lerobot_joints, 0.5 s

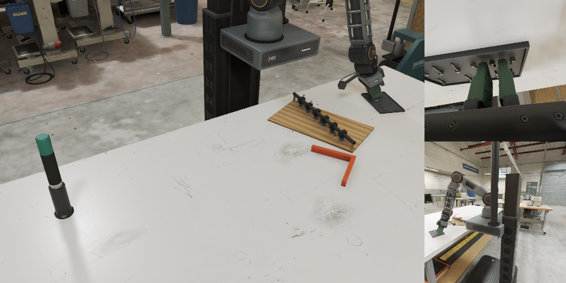R joints -22 50 113 -84 -21 38, 457 231 25, 15 44 -88, -94 33 0, 12. Torso joints 525. Base. Camera 1317 -970 732, -71 41 -57, 50 86 -1
{"j1.pos": -22.0, "j2.pos": 50.2, "j3.pos": 112.7, "j4.pos": -84.3, "j5.pos": -20.7, "j6.pos": 38.4, "grip.pos": 13, "t1.pos": 525.3, "forward.pos": 0.0, "left.pos": 0.0, "turn_left.pos": 0.0}

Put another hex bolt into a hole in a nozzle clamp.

{"j1.pos": -22.0, "j2.pos": 50.8, "j3.pos": 112.3, "j4.pos": -83.8, "j5.pos": -20.8, "j6.pos": 37.9, "grip.pos": 0, "t1.pos": 525.3, "forward.pos": 0.0, "left.pos": 0.0, "turn_left.pos": 0.0}
